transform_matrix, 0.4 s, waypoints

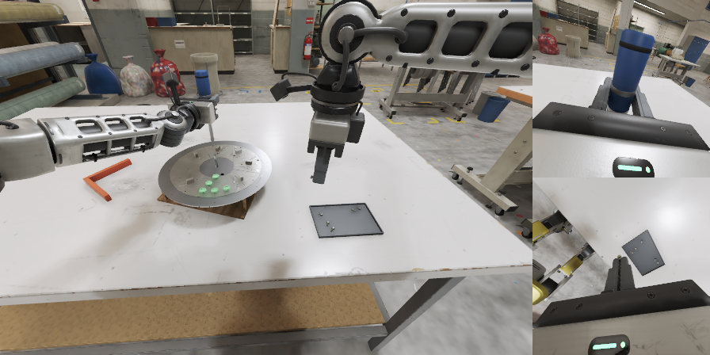R 416 -122 168, 0 0 -100, 93 -37 0, 2. L 761 116 197, 97 -26 0, -26 -97 0, 34. Base. Head -4 38. Camera 126 -6 395, 78 -6 -62, -7 -100 0
right matrix: 0.370 0.929 -0.002 0.416 0.929 -0.370 0.003 -0.122 0.002 -0.003 -1.000 0.168; gripper: 0.002
left matrix: 0.003 -0.260 0.966 0.761 -0.002 -0.966 -0.260 0.116 1.000 -0.001 -0.003 0.197; gripper: 0.034
base: 0.000 0.000 0.000
head: -0.072 0.665

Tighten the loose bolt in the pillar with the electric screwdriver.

right matrix: 0.370 0.929 -0.001 0.415 0.929 -0.370 0.003 -0.122 0.003 -0.003 -1.000 0.168; gripper: 0.000
left matrix: 0.003 -0.260 0.966 0.760 0.003 -0.966 -0.260 0.116 1.000 0.004 -0.002 0.191; gripper: 0.000
